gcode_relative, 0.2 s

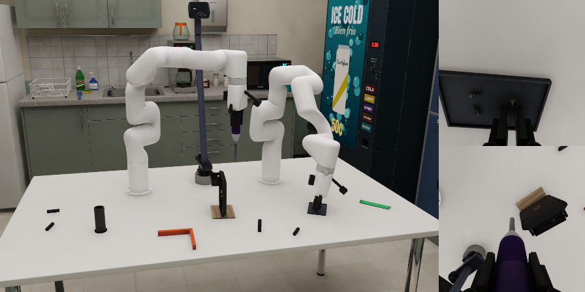R 311 78 387, 0 0 -100, 75 -66 0, 35. L 448 402 38, -5 -13 -99, 92 -39 0, 8. Camera 1999 -380 785, -94 21 -28, 22 98 0

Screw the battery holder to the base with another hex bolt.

T1 G91 G1 X0.0 Y0.0 Z0.0 A0.0 B0.0 C0.0 S0.0
T2 G91 G1 X-0.3 Y0.4 Z-4.2 A0.0 B0.0 C0.0 S9.0
